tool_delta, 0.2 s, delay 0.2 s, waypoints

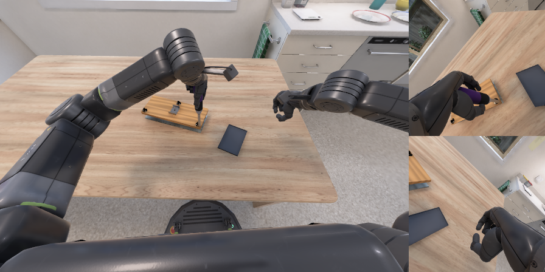R 273 397 343, 0 100 0, -6 0 100, 1, tips 17 35 106, 18 59 107, 6 43 74, -10 40 66, -21 39 60. L -19 354 376, -7 100 -6, -21 -7 -98, 33, tips 15 -23 124, 23 -71 125, 6 -71 126, -10 -40 65, -21 -39 60. Base. Head -3 53. Camera 559, 0 85 53, 100 0 0

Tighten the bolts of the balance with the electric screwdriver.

R501500500t500500500i500500500m500500498r500500500l500500499 L500500502500500500499t500500500i500500500m500499499r499500500l501500498 B500500500
